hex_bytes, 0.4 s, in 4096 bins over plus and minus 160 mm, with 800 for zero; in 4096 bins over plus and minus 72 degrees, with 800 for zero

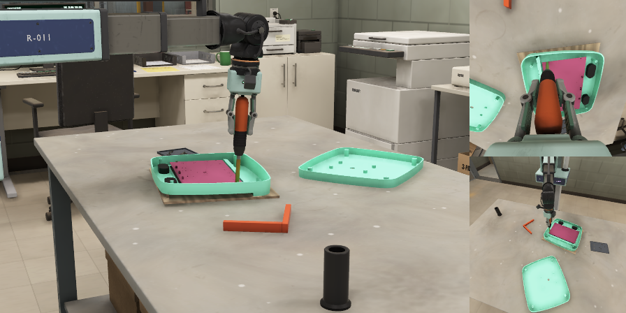R 10 306 1563, -9 100 1, -98 -8 -15, 30. Base. Camera 473, 0 23 97, 100 1 0

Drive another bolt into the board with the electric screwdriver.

7DE7EA7FE7EF82C6C0CAE800800800
